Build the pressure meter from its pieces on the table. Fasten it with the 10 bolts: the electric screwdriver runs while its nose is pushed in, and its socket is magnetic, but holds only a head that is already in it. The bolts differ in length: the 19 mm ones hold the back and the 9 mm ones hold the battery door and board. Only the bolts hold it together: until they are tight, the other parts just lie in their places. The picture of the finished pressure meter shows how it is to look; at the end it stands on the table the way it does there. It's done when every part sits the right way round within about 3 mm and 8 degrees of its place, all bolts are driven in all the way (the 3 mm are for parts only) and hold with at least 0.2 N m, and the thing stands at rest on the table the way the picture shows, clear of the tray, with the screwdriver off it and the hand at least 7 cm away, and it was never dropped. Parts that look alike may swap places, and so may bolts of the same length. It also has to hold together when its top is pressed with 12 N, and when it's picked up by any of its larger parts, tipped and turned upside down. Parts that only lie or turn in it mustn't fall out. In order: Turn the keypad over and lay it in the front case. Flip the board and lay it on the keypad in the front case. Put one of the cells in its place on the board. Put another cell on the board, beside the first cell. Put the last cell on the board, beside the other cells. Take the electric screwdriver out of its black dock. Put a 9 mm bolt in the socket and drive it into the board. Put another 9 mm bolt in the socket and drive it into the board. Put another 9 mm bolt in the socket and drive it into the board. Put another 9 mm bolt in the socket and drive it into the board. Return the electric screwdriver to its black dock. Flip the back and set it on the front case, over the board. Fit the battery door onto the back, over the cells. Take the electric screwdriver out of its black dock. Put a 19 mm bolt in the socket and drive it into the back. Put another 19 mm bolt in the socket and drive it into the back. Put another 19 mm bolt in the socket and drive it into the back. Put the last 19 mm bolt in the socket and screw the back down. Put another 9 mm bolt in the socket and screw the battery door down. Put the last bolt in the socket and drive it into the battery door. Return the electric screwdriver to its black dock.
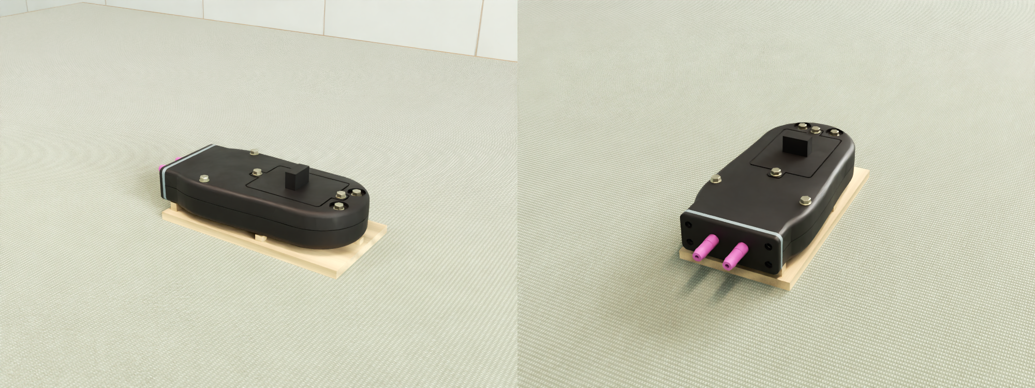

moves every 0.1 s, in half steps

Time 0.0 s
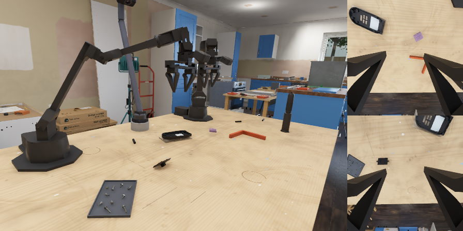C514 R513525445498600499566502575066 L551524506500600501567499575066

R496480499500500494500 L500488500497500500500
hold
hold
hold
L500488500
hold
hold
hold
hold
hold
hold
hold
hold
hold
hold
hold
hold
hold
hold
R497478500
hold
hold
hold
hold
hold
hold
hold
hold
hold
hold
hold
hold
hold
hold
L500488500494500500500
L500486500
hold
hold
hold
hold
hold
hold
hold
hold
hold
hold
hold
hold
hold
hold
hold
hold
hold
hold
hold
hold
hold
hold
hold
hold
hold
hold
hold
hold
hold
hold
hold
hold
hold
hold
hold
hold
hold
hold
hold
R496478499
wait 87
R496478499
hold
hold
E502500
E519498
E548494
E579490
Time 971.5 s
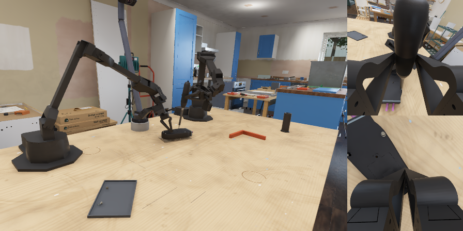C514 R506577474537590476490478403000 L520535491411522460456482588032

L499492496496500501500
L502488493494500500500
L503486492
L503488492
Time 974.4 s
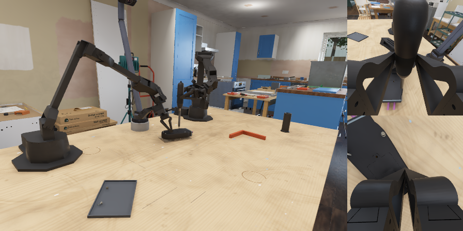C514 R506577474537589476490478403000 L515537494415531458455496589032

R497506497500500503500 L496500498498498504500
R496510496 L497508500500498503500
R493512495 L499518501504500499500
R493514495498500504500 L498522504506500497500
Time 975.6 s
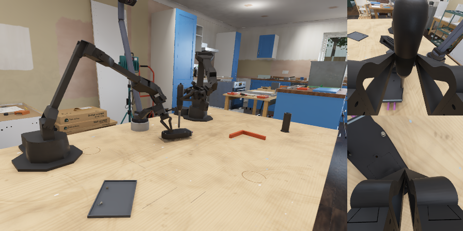C514 R506577474537589476490478403000 L515539494415532458455497589032

L504548513
hold
hold
L504548513
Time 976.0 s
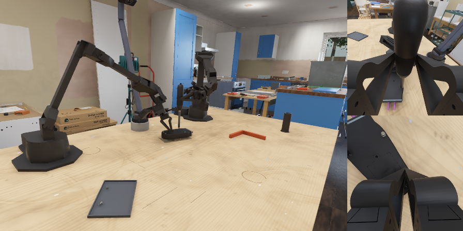C514 R506577474538589476490478403000 L515539494415532458455497589032

hold
hold
L504550513
hold
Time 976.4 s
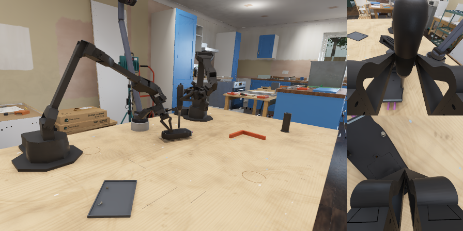C514 R506577474538589476490478403000 L515539494415532458455497589032

hold
hold
hold
L502550511
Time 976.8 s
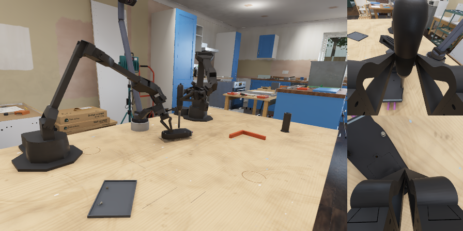C514 R506577474538589476490478403000 L515539494415532458455497589032

hold
hold
L502552511
hold
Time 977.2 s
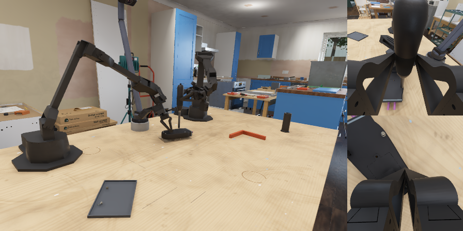C514 R506577474538589476490478403000 L514539494415532458455497589032

hold
hold
L502552511
hold
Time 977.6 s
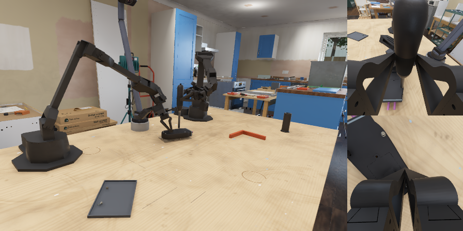C514 R506577474538589476490478403000 L514539494415532458455497589032

L504554510
hold
hold
hold
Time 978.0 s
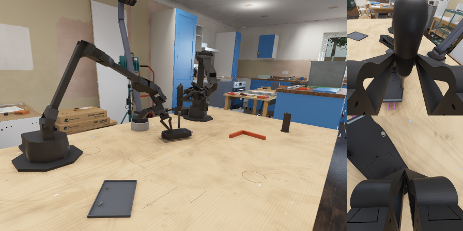C514 R506577474538589476490478403000 L514540494415532458455497589032

L504554510
hold
hold
hold
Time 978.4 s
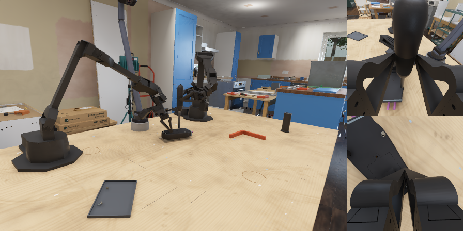C514 R506577474538589476490478403000 L514540494415532458455497589032

hold
R492516497
R490520495500502506500
R488524495498502507500
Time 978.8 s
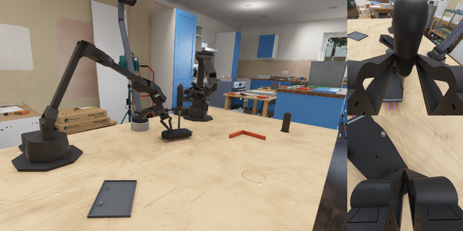C514 R506577474538589476490478403000 L514540494415532458455497589032

R485528495
R483530493498502510500
R483532493
hold
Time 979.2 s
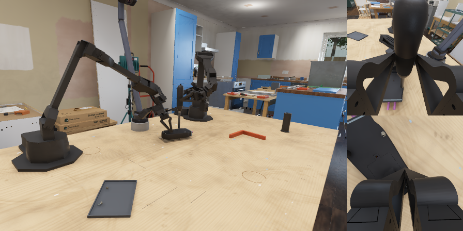C514 R506577474538589476490478403000 L514540494415532458455497589032

hold
hold
hold
hold
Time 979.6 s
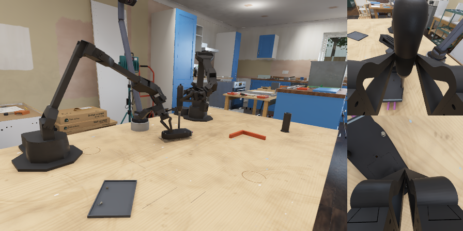C514 R506577474538589476490478403000 L514540494415532458455497589032

L504550510513502494500
hold
hold
hold
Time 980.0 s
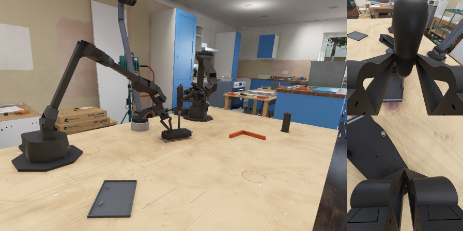C514 R506577474538589476490478403000 L514540494415532458455497589032

hold
hold
hold
hold
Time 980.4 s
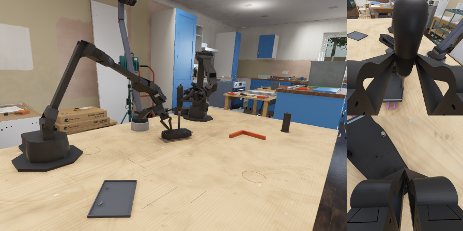C514 R506577474538589476490478403000 L514540494415532458455497589032

hold
hold
hold
hold
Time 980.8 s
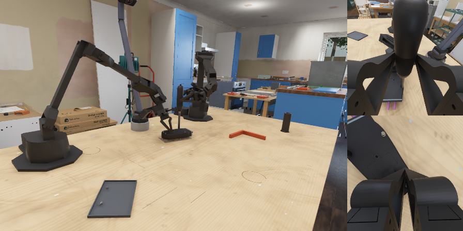C514 R506577474538589476490478403000 L514540494415532458455497589032

hold
hold
L502548511
hold
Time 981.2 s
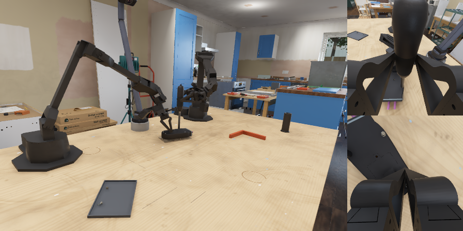C514 R506577474538589476490478403000 L515540494415532458455497589032

hold
hold
hold
hold
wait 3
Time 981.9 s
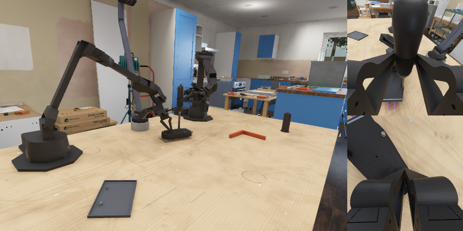C514 R506577474538589476490478403000 L515540494415532458454497589032

hold
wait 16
L501540510510504493500
L500514506503504495500
L497490503499504496500
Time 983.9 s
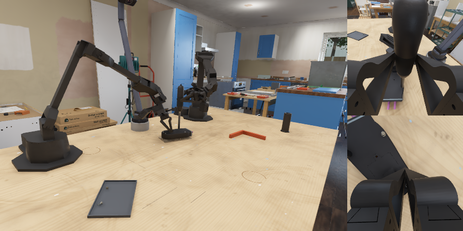C514 R506577474538589476491478403000 L515540494415532457454497589032

L497470500495502497500
L497450500492502500500
L497432500489502502500
L494420500487500504500
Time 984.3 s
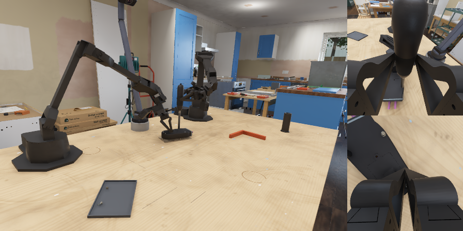C514 R506577474538589476491478403000 L515539494415533459455498589032

L496408501
L496404501
L497418503
R486520496498502507500 L497432503
